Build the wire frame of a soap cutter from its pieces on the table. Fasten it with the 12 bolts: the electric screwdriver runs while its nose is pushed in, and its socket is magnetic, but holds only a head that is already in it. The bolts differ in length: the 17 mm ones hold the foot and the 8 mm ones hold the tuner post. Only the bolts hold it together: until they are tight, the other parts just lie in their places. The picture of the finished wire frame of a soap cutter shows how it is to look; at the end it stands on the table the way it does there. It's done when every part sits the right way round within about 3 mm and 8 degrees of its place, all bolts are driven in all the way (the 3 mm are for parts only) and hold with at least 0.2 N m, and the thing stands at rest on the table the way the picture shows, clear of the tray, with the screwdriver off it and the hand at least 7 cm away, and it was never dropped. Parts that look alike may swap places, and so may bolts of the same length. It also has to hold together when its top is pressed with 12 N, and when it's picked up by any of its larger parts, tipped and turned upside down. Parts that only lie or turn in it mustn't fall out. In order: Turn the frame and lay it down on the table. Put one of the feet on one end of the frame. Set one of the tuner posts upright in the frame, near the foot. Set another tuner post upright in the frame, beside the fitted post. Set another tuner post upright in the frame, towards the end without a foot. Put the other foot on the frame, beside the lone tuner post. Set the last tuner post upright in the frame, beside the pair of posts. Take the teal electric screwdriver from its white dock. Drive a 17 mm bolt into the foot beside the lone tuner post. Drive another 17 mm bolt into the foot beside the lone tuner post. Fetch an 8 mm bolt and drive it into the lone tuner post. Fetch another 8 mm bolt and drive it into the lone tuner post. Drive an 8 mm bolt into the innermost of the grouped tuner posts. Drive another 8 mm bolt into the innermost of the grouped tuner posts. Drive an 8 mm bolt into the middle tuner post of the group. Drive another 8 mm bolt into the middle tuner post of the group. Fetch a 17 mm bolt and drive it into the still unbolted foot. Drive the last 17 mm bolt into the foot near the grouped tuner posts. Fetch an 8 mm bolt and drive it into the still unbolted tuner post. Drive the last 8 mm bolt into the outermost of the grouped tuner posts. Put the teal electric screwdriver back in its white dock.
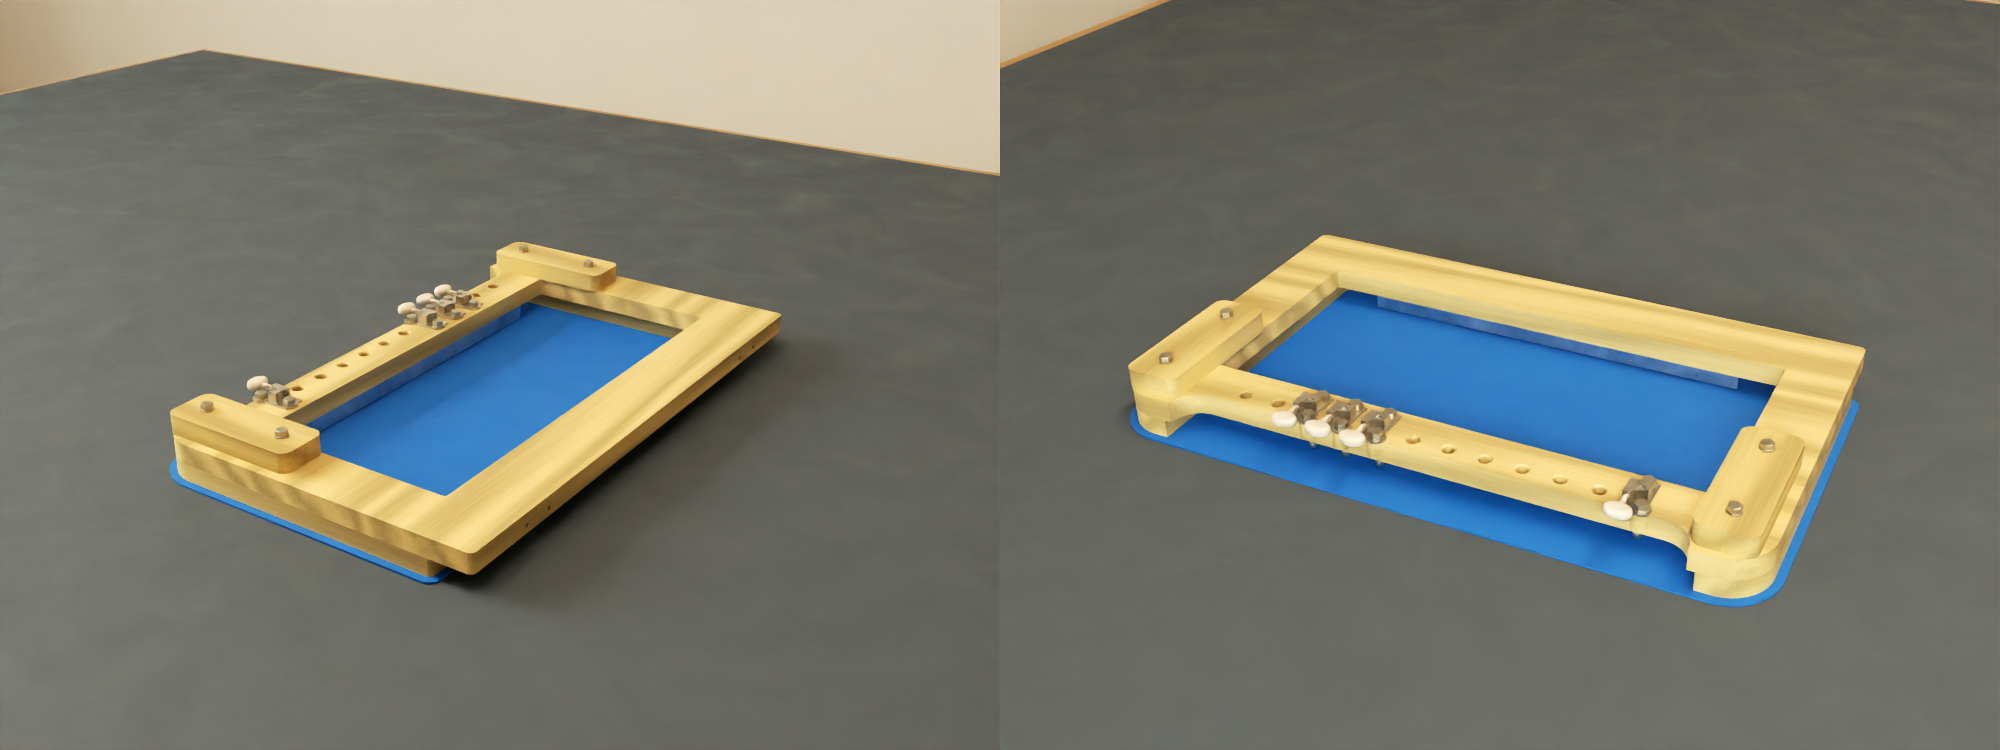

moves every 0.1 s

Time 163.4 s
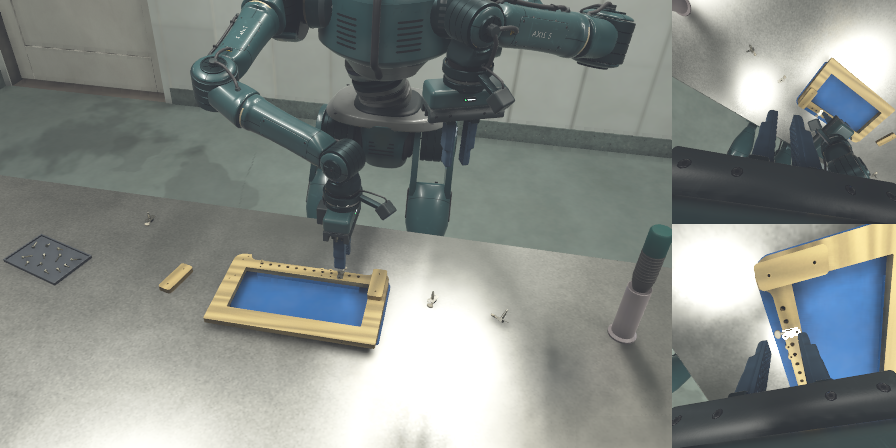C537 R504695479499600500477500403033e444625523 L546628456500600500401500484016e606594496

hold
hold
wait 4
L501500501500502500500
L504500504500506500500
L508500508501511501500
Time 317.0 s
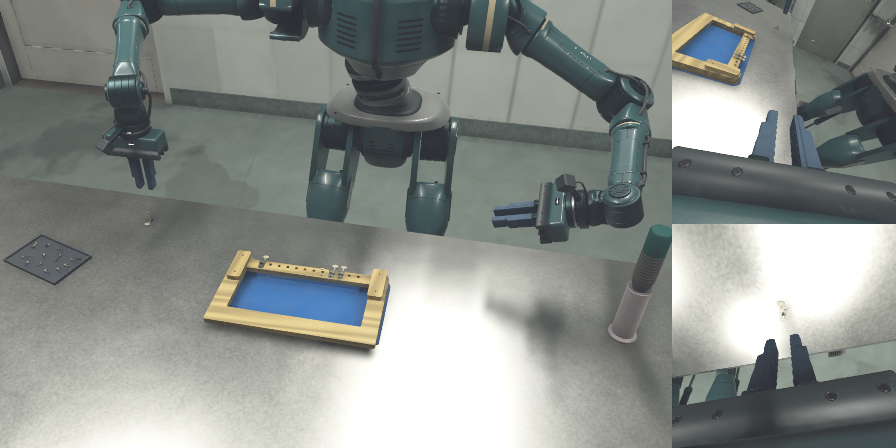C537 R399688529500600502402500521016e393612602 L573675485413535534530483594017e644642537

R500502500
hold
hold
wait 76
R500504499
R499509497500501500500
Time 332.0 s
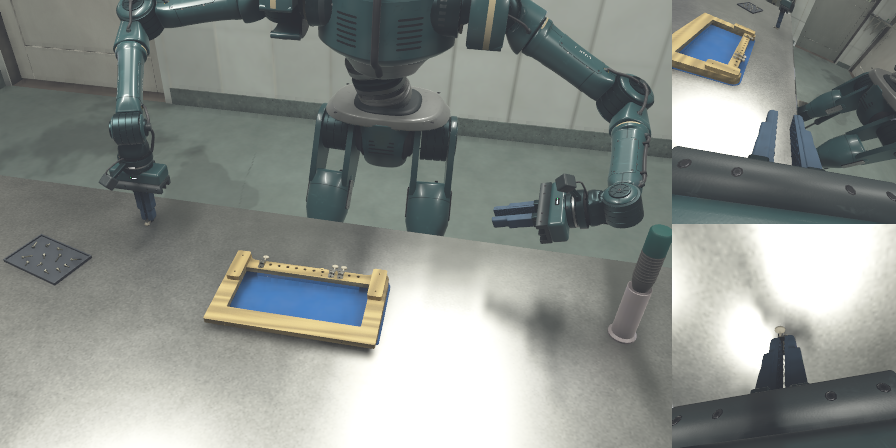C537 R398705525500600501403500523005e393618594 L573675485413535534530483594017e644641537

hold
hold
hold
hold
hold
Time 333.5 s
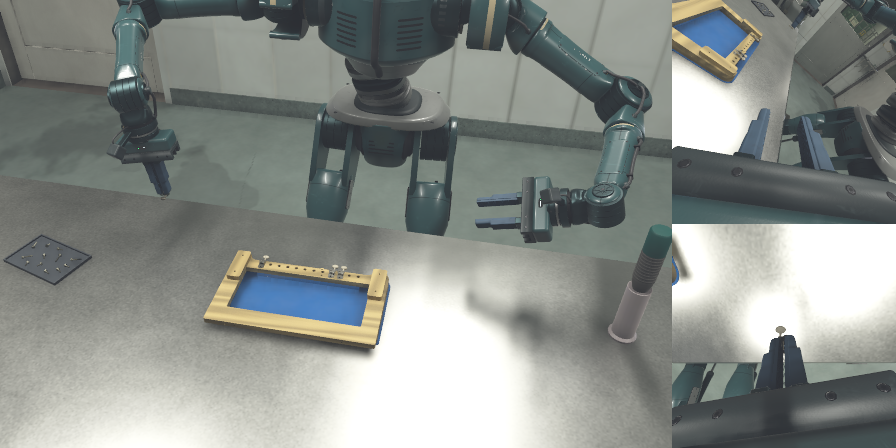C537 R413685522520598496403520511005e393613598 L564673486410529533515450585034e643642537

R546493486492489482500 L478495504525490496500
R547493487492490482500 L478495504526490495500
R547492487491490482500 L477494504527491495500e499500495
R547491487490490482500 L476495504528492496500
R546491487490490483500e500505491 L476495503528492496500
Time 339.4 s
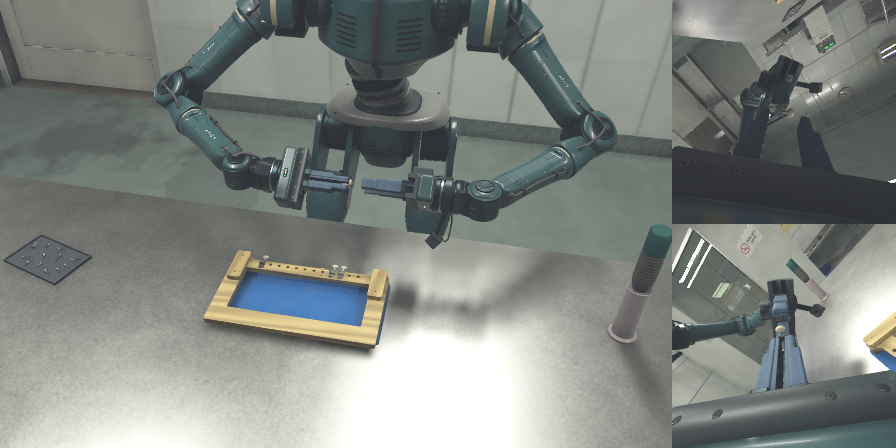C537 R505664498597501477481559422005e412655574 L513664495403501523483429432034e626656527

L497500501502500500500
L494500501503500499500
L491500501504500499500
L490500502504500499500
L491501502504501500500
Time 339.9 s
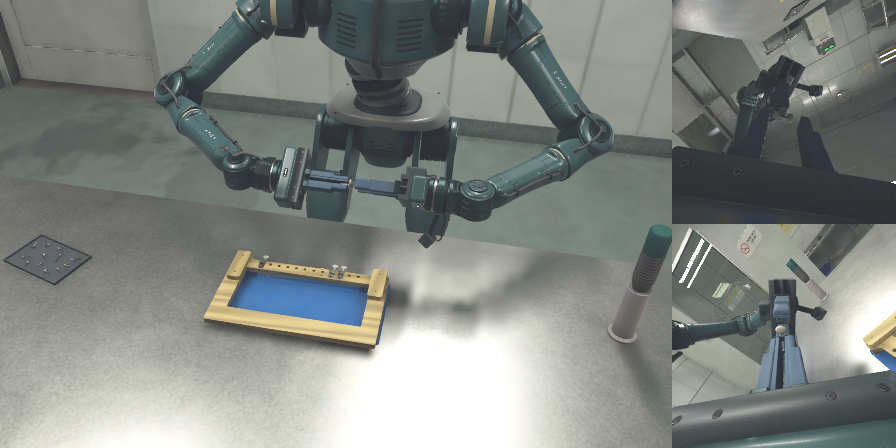C537 R505664498597501477481559422005e412655574 L509664496403501523482433427034e624657526

L493500502503501500500
L495500501
L497500501
L498500500
hold
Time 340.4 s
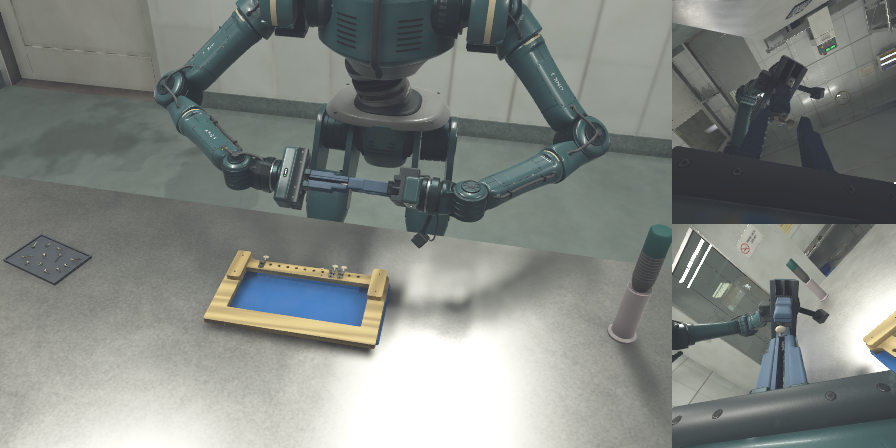C537 R505664498597501477481559422005e412655574 L507664496403500524482435426034e622658525

L499500500
L498500501
L498500501501500500500
L498500501
hold
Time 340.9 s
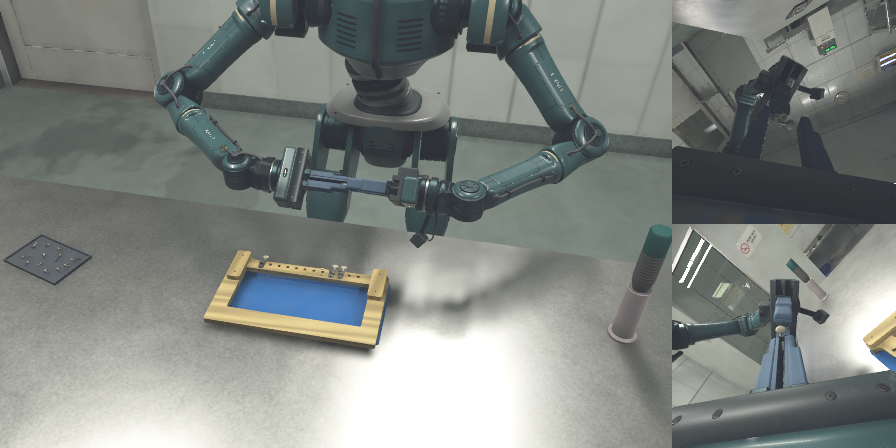C537 R505664498597501477481559422005e412655574 L506664497403500524482436425034e622658525

L499500501500500500493
hold
L499499500500500500493
hold
L499499500500500500493
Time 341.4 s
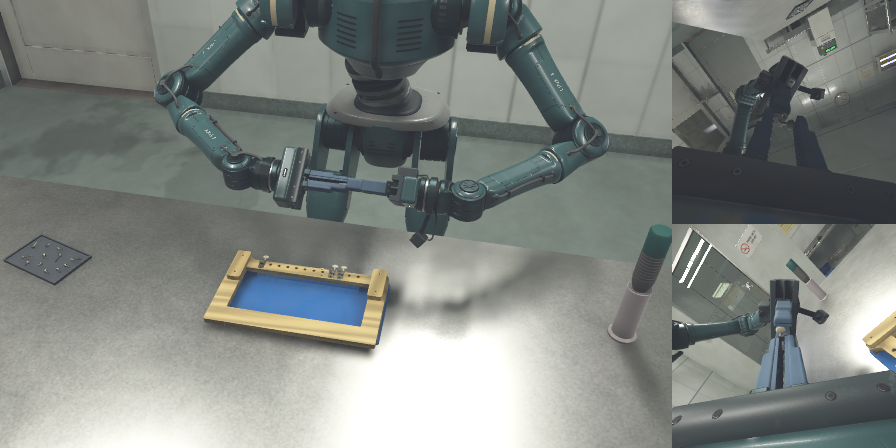C537 R505664498597501476481559422005e412655574 L506664497403500524481436425025e622658524

hold
L499500501
hold
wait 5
Le479535529
hold
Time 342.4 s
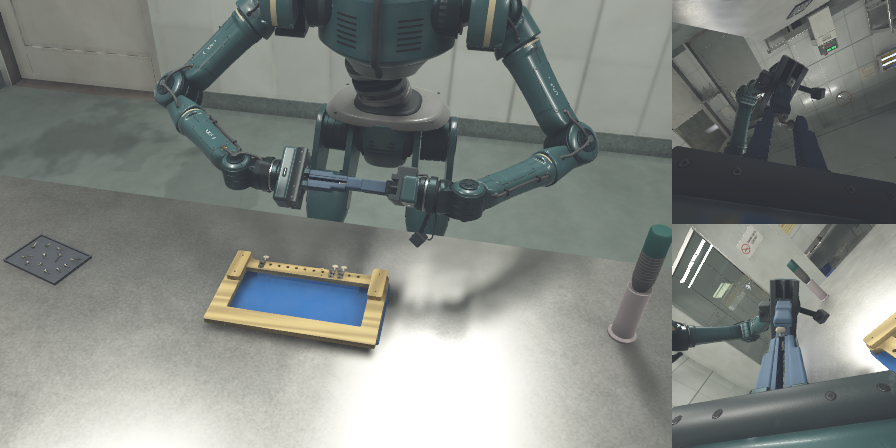C537 R505664498597500477481559422005e412655574 L506664497403501524481436426024e619662528

L499501500
hold
hold
hold
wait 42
R501500500500500500514
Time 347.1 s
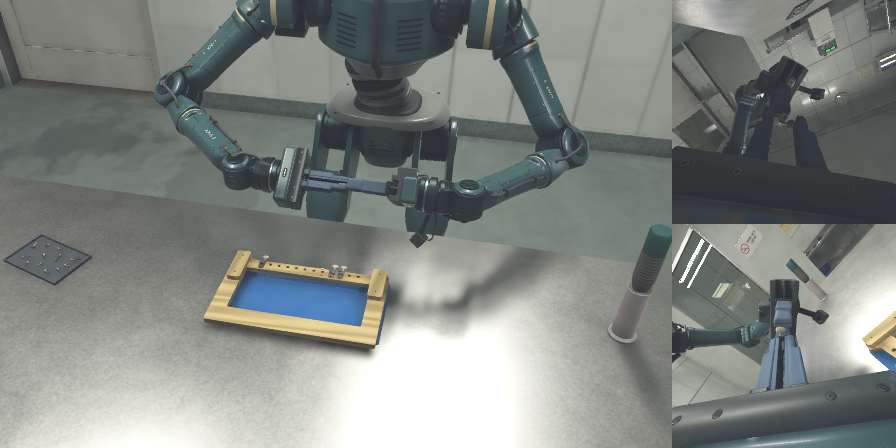C537 R505664498597501476481559422005e412655574 L506664497403500524481436425024e616666532

R501500500500500500511
hold
hold
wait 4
R498500501 L502500500
R493500502 L507500499
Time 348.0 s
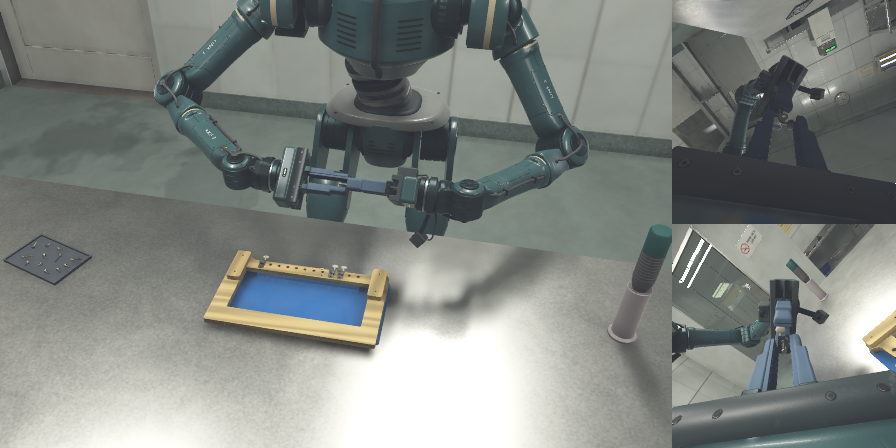C537 R505664498597501476481559422016e412655574 L506664497403500524481436425024e616666532

R485501504 L512500497498500500500
R472501507 L512502495493500498500
R461502510 L508504494488501496500
R456504512 L500506495481502494500
R455506513 L494509495475503492500
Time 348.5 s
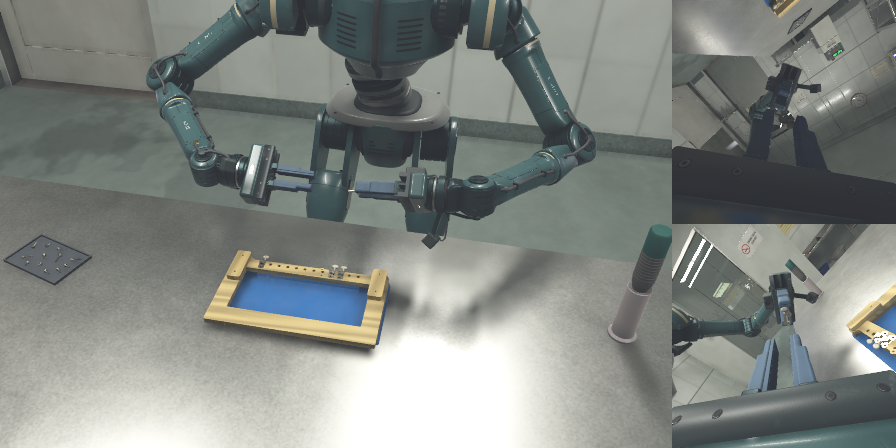C537 R486665503597501476480559422016e406650583 L510666494404513524475422442024e619664530

R454506513 L491510495470504490500
R454506513e488484516 L491510494468506489500
R454506513 L491510494468509488500
R454506513 L492510494469511488500
R454506514 L492510494470513489500
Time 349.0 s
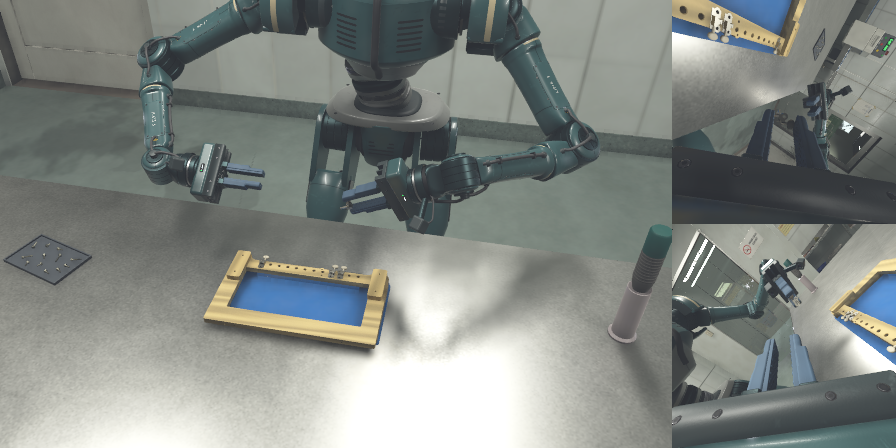C537 R461669510597501476480559422016e400642592 L505672491414546521453412499024e616658519

R455506514 L492510493471514488500
R457506513 L493510493472516488500
R463506511 L493509493473518488500
R473504507 L493509493474520487500
R485503504 L493508494476521486500
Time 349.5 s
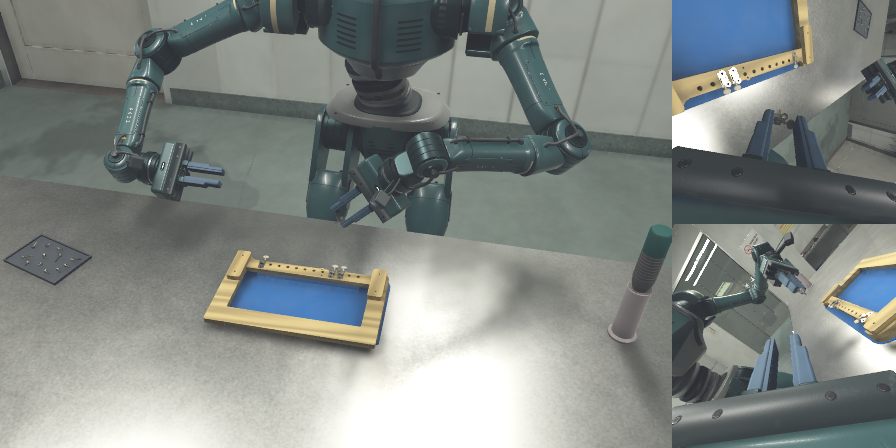C537 R442671516597501476480559422016e399639595 L501677487435574516445439557024e606651508

R494501502 L493509494477522486500e475480480
L493509494479524486500
L494508493480525486500
L494508493482526485500
R500500500 L494507494484527484500
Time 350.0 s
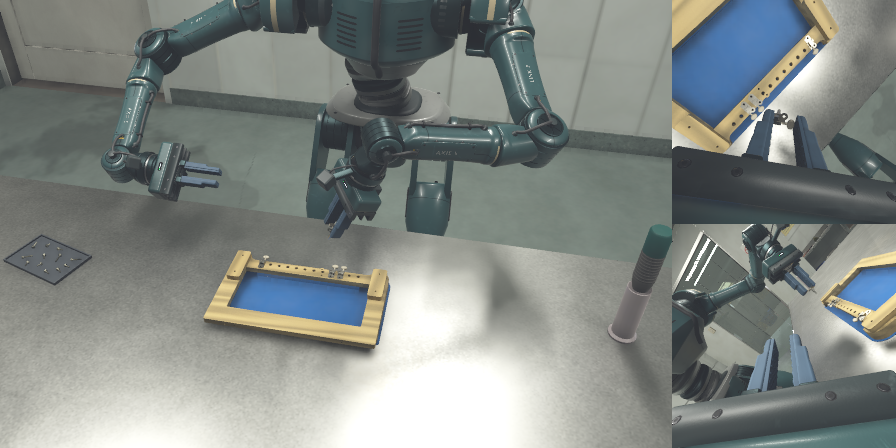C537 R441672516597501477481559422016e399639595 L497682483464593509471480593024e591641498

L494507494486528484500
L494507493488528484500
L495507493490527484500
L496510495493524485500
L496515496495518488500
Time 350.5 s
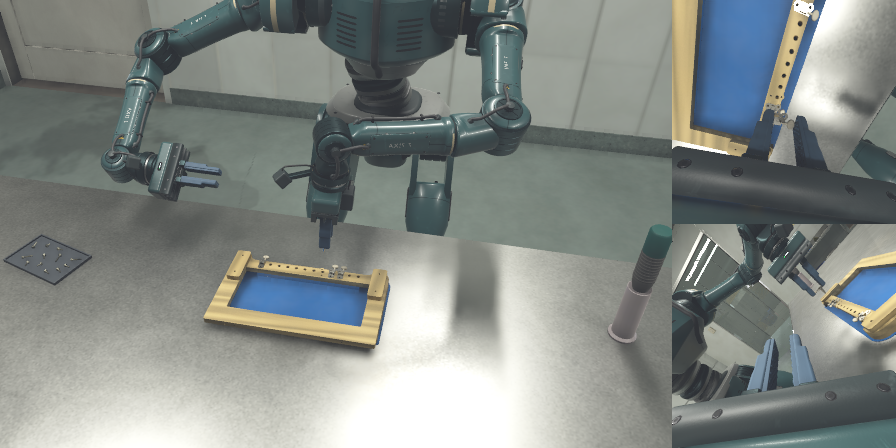C537 R441672516597501477481559422016e399639595 L494686480495600502516499599024e572632495

L497522497497511493500
L499525499499505497500
L500519500
L499510500
L500506500
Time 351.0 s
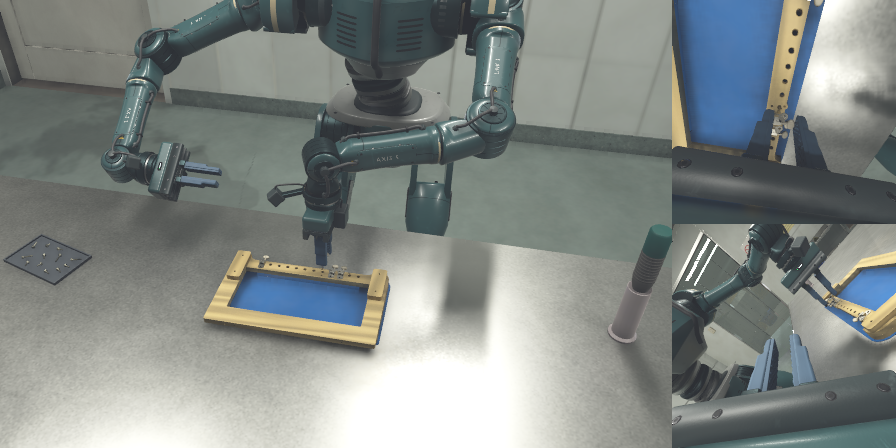C537 R441672516597501477481559422016e399639595 L494696479500600500523500597024e567635497

L500504500
L500502500
hold
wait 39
L500501500
L500502500
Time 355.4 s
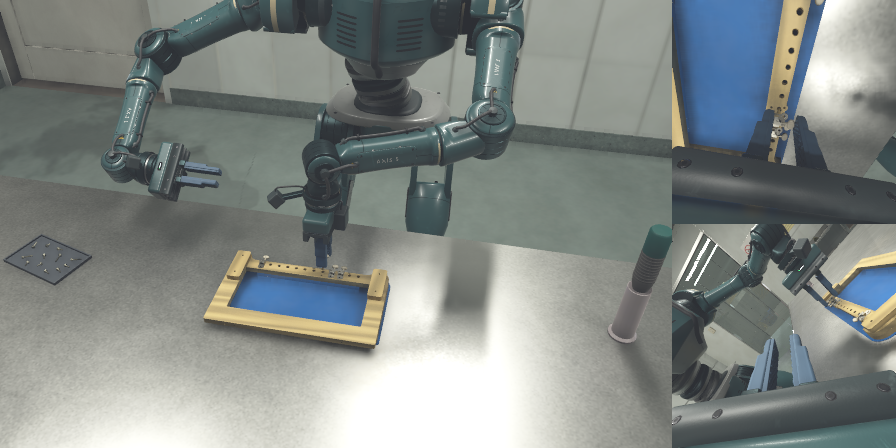C537 R441672516597501477481559422016e399639595 L494696479500600500523500597024e567635497

L500503500
L500504500
L500504500
L500503500
L500503500
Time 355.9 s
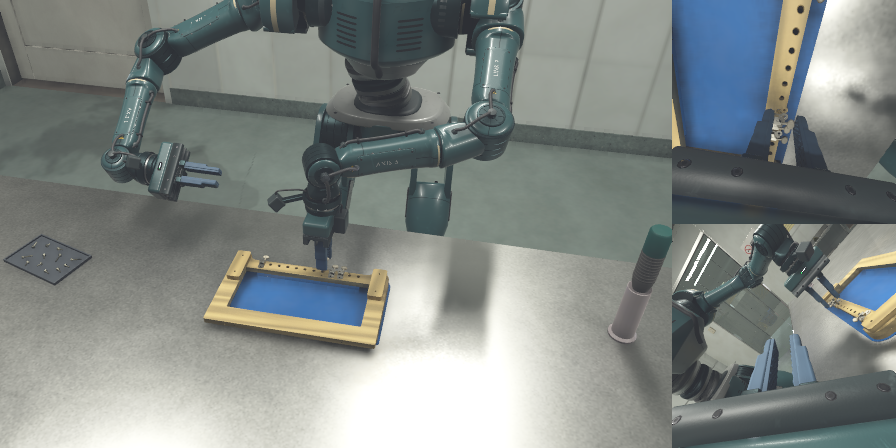C537 R441672516597501477481559422016e399639595 L494698479500600500523500597024e566636497

L500504500
L500504500
L500503500
L500503500
L500504501
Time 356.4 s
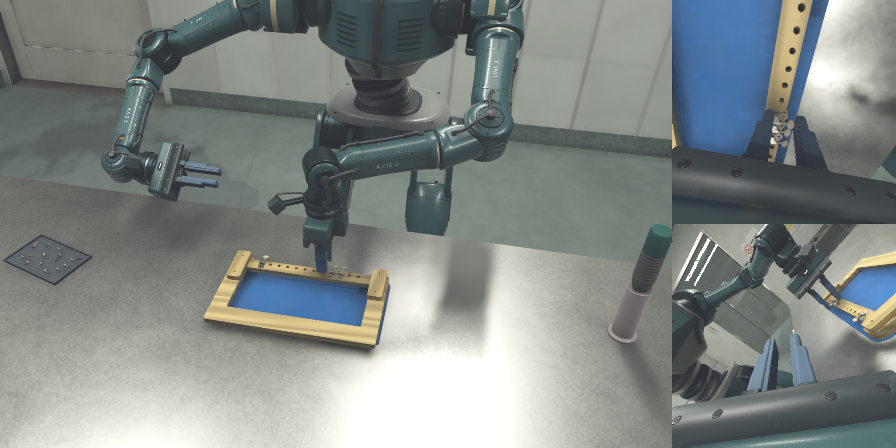C537 R441672516597501477481559422016e399639595 L494700479500600500523500597024e566637498

L500504501
L500503501
L500503500
L501504500501501500500
hold
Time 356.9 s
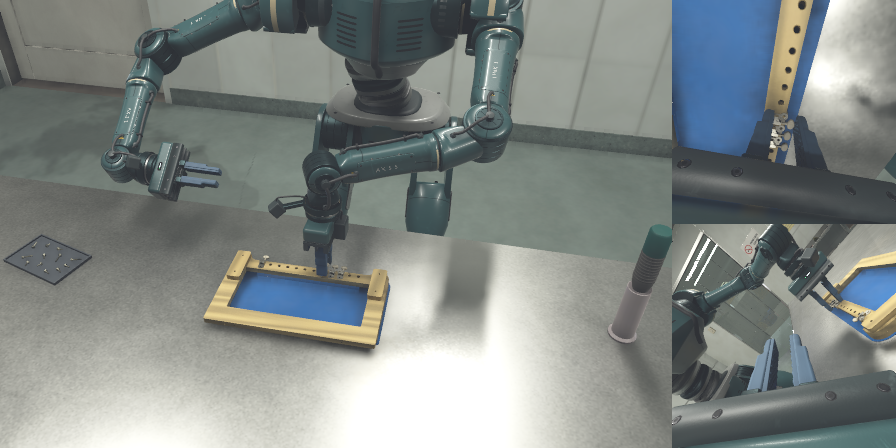C537 R441672516597501477481559422016e399639595 L494702479500600501524500597024e566638498

L501502500
hold
L500502500
L500503500
L499503500
hold
L500503501
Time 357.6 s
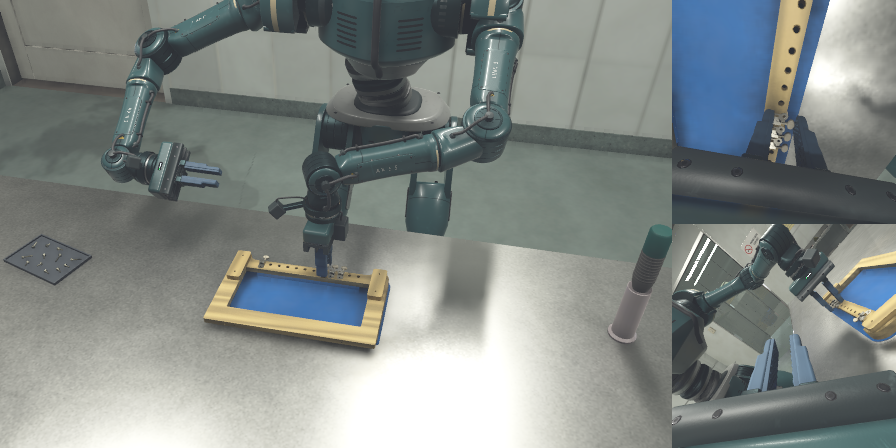C537 R441672516597501477481559422016e399639595 L494702479500600501524499597024e566638498

hold
L501503500
hold
L500503500
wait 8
Le497540522
hold
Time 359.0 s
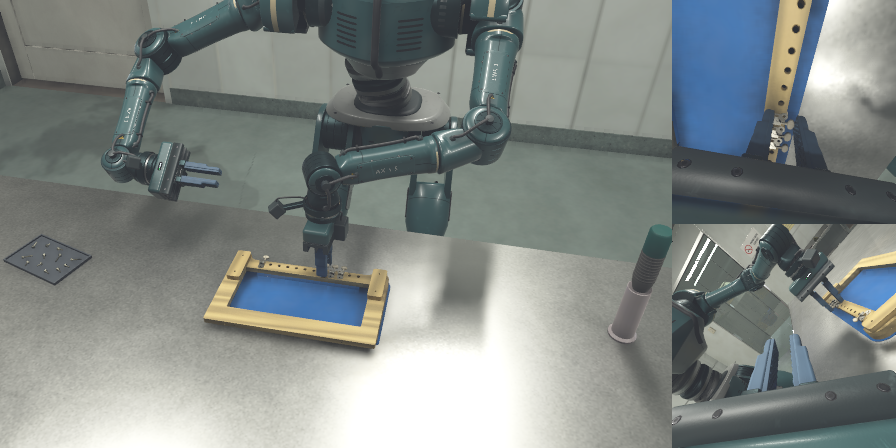C537 R441672516597501477481559422016e399639595 L494702479500600500525500597024e566644501

hold
hold
L500503500500499500515
L500503500500499500509
L500503500501500500500
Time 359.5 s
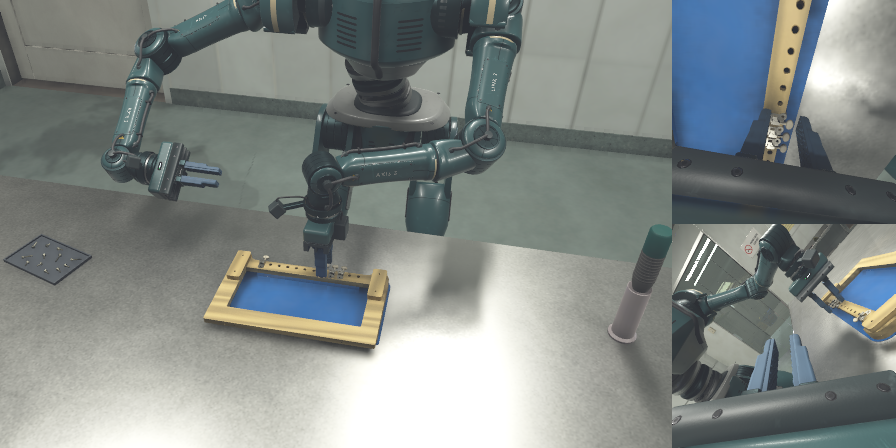C537 R441672516597501477481559422016e399639595 L494702480499600500523500597036e565648504

hold
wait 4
L501502500
L501497500
L501489500
L500482499
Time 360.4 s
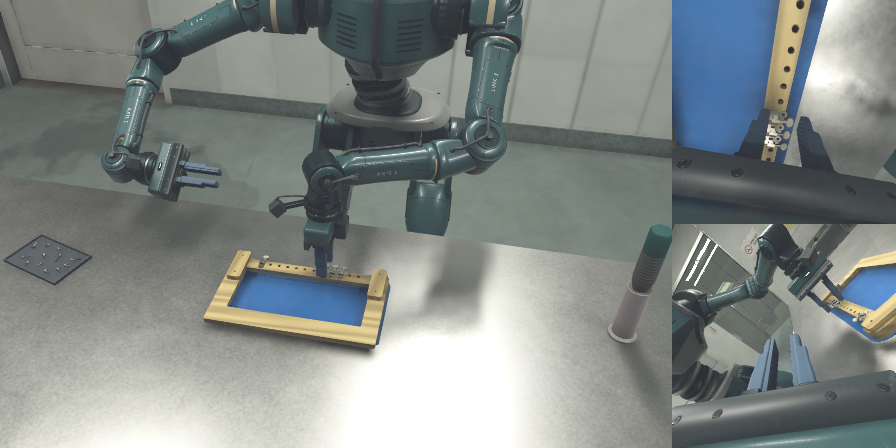C537 R441672516597501477481559422016e399639595 L494700480499600501524499597033e565647503

L500481499
L500488500
L500495500
hold
hold
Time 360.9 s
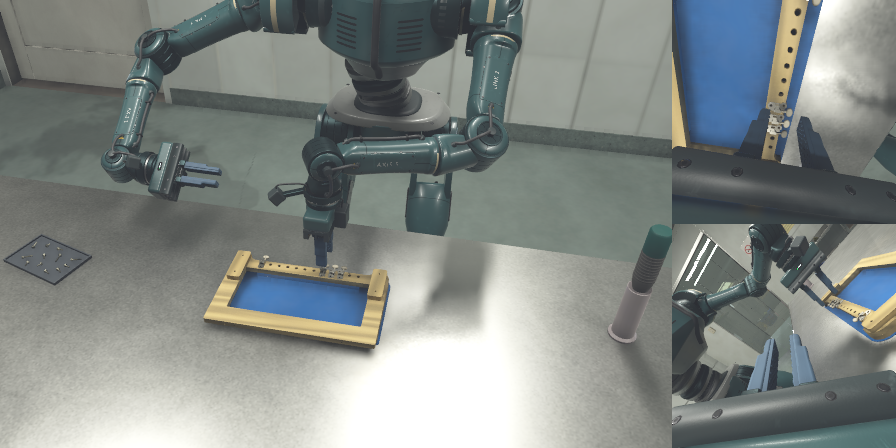C537 R441672516597501477481559422016e399639595 L494695480499600501524499597033e566646502

hold
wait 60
L501499499500500500537
L507496498500499500500
L515492496500497500500
L525487492500495500500
